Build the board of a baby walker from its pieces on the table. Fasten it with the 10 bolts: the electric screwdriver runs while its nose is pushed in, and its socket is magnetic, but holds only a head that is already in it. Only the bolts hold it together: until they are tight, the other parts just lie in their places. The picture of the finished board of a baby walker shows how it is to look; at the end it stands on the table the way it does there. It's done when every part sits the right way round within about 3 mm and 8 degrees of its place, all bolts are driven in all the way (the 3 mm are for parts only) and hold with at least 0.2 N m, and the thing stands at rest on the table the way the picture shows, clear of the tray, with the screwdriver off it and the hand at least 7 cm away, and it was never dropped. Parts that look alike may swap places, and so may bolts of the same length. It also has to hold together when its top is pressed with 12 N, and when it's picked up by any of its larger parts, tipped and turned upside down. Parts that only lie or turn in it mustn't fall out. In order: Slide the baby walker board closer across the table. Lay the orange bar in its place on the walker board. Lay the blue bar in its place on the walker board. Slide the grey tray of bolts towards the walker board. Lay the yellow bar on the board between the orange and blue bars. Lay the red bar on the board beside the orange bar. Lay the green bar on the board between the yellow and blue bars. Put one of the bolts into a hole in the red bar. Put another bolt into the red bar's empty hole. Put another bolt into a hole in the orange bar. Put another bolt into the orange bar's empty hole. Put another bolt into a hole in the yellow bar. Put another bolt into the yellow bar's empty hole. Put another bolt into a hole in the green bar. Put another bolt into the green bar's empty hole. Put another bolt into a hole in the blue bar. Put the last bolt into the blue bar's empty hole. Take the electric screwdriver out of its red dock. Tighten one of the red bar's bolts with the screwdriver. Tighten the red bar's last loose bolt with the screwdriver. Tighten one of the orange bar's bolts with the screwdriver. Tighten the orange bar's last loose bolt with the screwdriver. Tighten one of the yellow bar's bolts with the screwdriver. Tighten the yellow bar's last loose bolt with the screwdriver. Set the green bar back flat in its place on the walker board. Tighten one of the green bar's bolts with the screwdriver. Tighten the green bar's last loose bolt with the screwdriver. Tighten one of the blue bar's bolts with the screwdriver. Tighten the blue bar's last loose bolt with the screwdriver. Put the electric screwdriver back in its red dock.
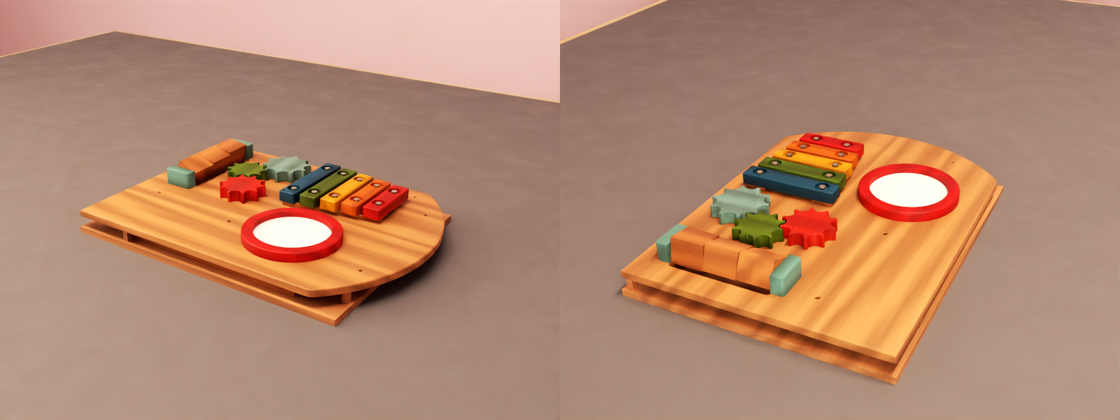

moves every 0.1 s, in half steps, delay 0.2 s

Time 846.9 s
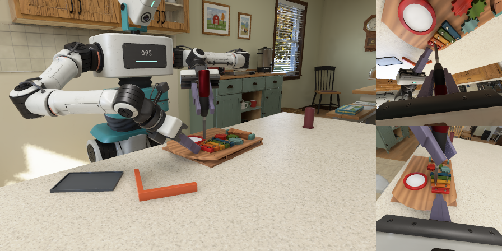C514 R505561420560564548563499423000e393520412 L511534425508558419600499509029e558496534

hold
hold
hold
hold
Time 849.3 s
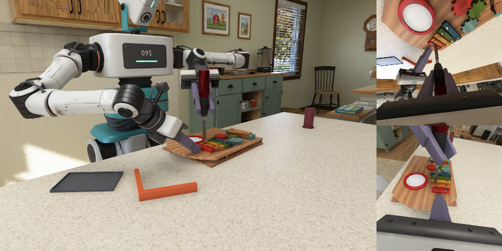C514 R505561420560564548563499423000e393520412 L511534425508558419600499509029e558496534

hold
hold
hold
hold
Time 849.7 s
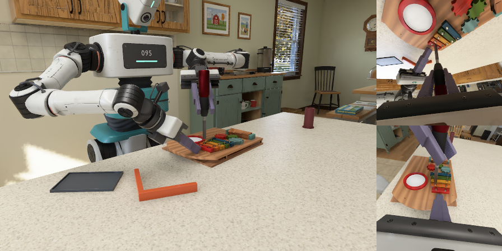C514 R505561420560564548563499423000e393520412 L511534425508558419600499509029e558496534

hold
hold
hold
hold
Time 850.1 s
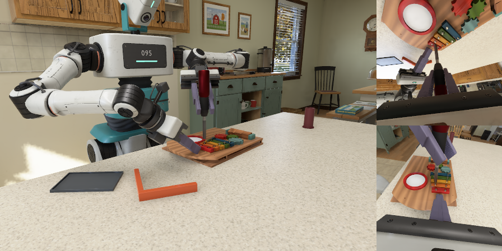C514 R505561420560564548563499423000e393520412 L511534425508558419600499509029e558496534

hold
hold
hold
hold
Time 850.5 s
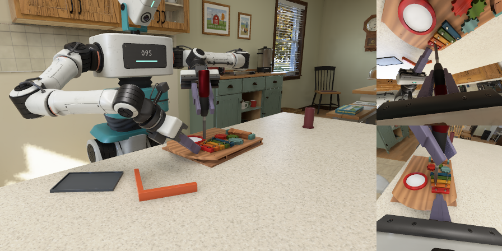C514 R505561420560564548563499423000e393520412 L511534425508558419600499509029e558496534

hold
hold
hold
hold
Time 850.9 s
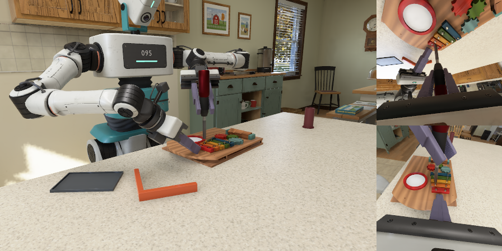C514 R505561420560564548563499423000e393520412 L511534425508558419600499509029e558496534

hold
hold
hold
hold
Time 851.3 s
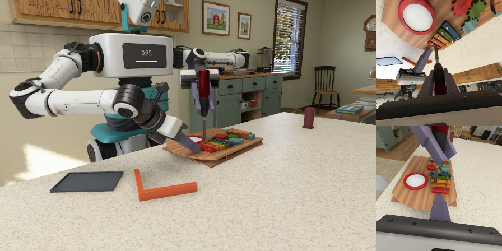C514 R505561420560564548563499423000e393520412 L511534425508558419600499509029e558496534

L500502500
L502508501
L502512501
L502510501
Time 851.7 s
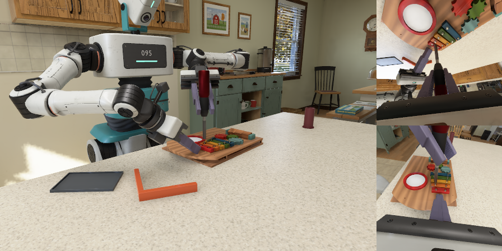C514 R505561420560564548563499423000e393520412 L511535425508558419600499509029e558496534

hold
L500502500
L498502499
L500504497
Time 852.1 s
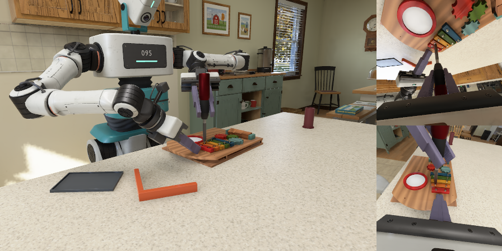C514 R505561420560564548563499423000e393520412 L512536426508558419600499509029e558497535

hold
L498500499
L498500499
hold
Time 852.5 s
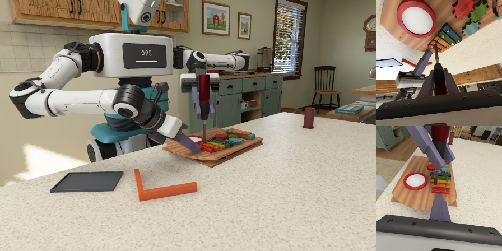C514 R505561420560564548563499423000e393520412 L511537425508558419600499509029e558498534

L500502497
L498504499
L498506499
hold
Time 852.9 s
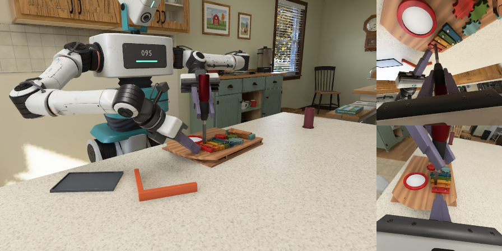C514 R505561420560564548563499423000e393520412 L511537425509559419600498509029e558498534

hold
L500506497
hold
L500506497
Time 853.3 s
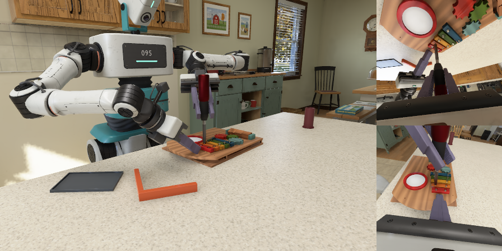C514 R505561420560564548563499423000e393520412 L511537425508559420600498509029e558498534

hold
L500502497
L501498498
L501494498
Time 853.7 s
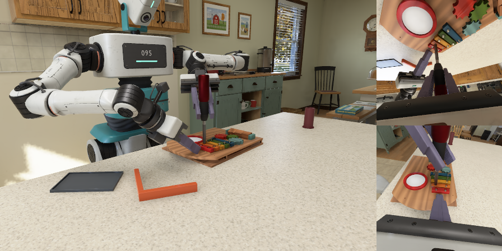C514 R505561420560564548563499423000e393520412 L511537425508559419600498509029e558498534

L503492500
L503492500
L502496501
L502504501
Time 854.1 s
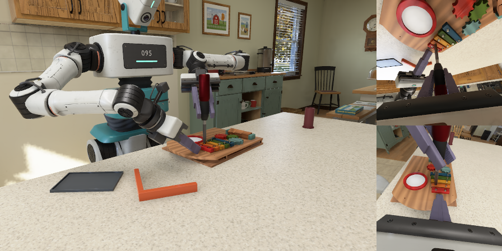C514 R505561420560564548563499423000e393520412 L512536425508559419600499509029e558497534

L502506501
L503506500
L501504498
L501506498
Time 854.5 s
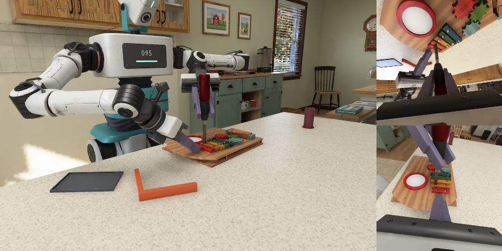C514 R505561420560564548563499423000e393520412 L512537425508558419600499509029e558498535

L501508498
hold
L503508500
L501510498
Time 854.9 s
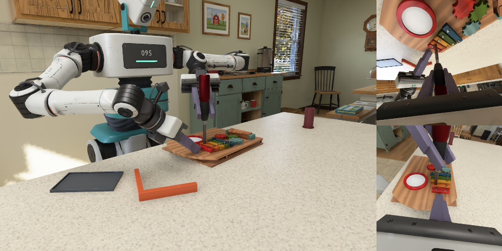C514 R505561420560564548563499423000e393520412 L512537425508558419600499509029e558498534

L500510500
hold
hold
hold
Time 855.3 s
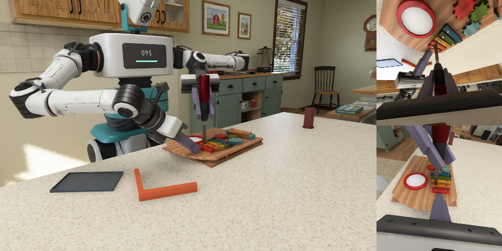C514 R505561420560564548563499423000e393520412 L512537425508558419600499509029e558498534

hold
L500510500
hold
L501510498
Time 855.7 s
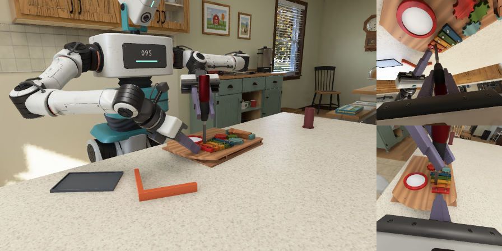C514 R505561420560564548563499423000e393520412 L511537425508558419600499509029e558498534

L501510498
hold
L501510498
hold
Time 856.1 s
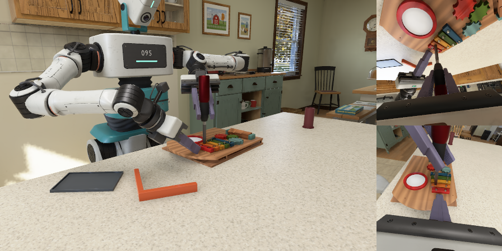C514 R505561420560564548563499423000e393520412 L512538425508558419600499509029e558498534

hold
hold
hold
hold
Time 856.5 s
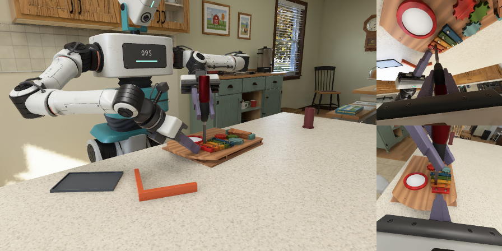C514 R505561420560564548563499423000e393520412 L511538425508559419600499509029e558498534

hold
hold
L501510498
hold
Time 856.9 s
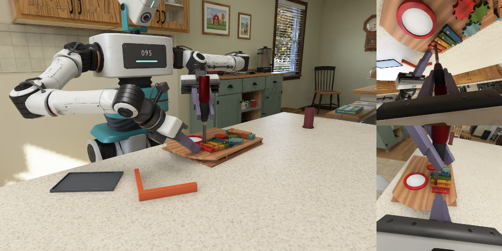C514 R505561420560564548563499423000e393520412 L511538425508559419600499509029e558498534

L501510498
L501512498
hold
hold
